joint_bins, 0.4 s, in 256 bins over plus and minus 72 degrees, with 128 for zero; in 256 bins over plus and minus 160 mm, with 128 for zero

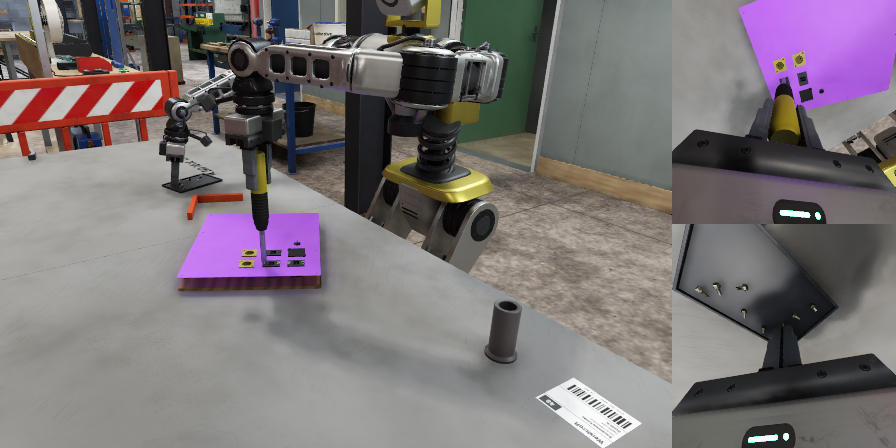R joints 71 72 -93 72 -93 60 -158, 454 -531 16, 15 -5 -99, 35 94 0, 2. L joints 96 30 -90 90 -85 93 0, 476 115 201, 0 0 -100, -87 -50 0, 30. Torso joints 372. Base. Camera 836 921 485, -50 -77 -39, -84 55 0

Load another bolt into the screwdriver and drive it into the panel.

128 128 128 128 128 128 128 0 128 128 128 128 128 128 128 47 128 128 128 128
